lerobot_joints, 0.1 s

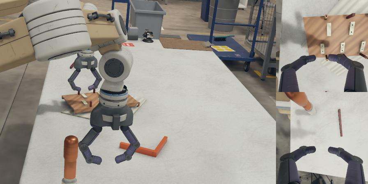R joints 130 40 -121 114 -73 24 159, 365 -295 222, 0 0 -100, 100 3 0, 30, tips 0 -24 130, 0 23 131. L joints 102 49 -124 67 -68 16 -58, 437 487 84, 1 0 -100, 98 21 1, 29, tips 0 23 130, 0 -23 130. Torso joints 474. Base. Camera 156 -1154 739, 27 89 -36, 96 -26 9
{"right_j1.pos": 129.7, "right_j2.pos": 39.6, "right_j3.pos": -121.3, "right_j4.pos": 114.2, "right_j5.pos": -73.4, "right_j6.pos": 23.6, "right_j7.pos": 158.5, "right_grip.pos": 24, "right_thumb_x.pos": 0.0, "right_thumb_y.pos": -23.6, "right_thumb_z.pos": 129.9, "right_index_x.pos": 0.0, "right_index_y.pos": 22.8, "right_index_z.pos": 130.7, "left_j1.pos": 102.4, "left_j2.pos": 48.7, "left_j3.pos": -124.0, "left_j4.pos": 67.2, "left_j5.pos": -68.1, "left_j6.pos": 16.3, "left_j7.pos": -58.1, "left_grip.pos": 23, "left_thumb_x.pos": 0.0, "left_thumb_y.pos": 22.9, "left_thumb_z.pos": 129.6, "left_index_x.pos": 0.0, "left_index_y.pos": -22.9, "left_index_z.pos": 130.4, "t1.pos": 474.2, "forward.pos": 0.0, "left.pos": 0.0, "turn_left.pos": 0.0}

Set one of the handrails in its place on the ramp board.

{"right_j1.pos": 129.7, "right_j2.pos": 39.6, "right_j3.pos": -121.3, "right_j4.pos": 114.2, "right_j5.pos": -73.4, "right_j6.pos": 23.6, "right_j7.pos": 158.5, "right_grip.pos": 24, "right_thumb_x.pos": 0.0, "right_thumb_y.pos": -23.7, "right_thumb_z.pos": 129.9, "right_index_x.pos": 0.0, "right_index_y.pos": 22.5, "right_index_z.pos": 130.6, "left_j1.pos": 102.7, "left_j2.pos": 48.6, "left_j3.pos": -124.0, "left_j4.pos": 67.1, "left_j5.pos": -68.4, "left_j6.pos": 16.4, "left_j7.pos": -58.2, "left_grip.pos": 23, "left_thumb_x.pos": 0.0, "left_thumb_y.pos": 23.1, "left_thumb_z.pos": 129.7, "left_index_x.pos": 0.0, "left_index_y.pos": -22.4, "left_index_z.pos": 130.3, "t1.pos": 474.2, "forward.pos": 0.0, "left.pos": -0.2, "turn_left.pos": 0.0}
